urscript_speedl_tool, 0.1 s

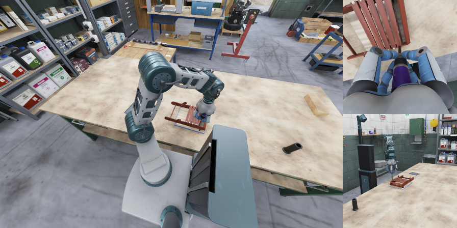R 198 603 412, 3 100 0, 21 0 -98, 21, tips 0 -20 155, 19 0 156, 0 20 155, -19 0 154. Base. Head -75 54. Camera 773, 0 81 59, 100 0 0

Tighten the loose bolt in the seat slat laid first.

speedl(in_tool([0.002, -0.003, 0.005, 0.00, 0.00, 0.00]), a=5)
rq_move(246)
set_thumb([0.000, 0.000, 0.000])
set_index([0.000, 0.000, 0.000])
set_middle([0.000, 0.000, 0.000])
set_ring([0.000, 0.000, 0.000])
set_base([0.000, 0.000, 0.00])
set_head([0.00, 0.00])
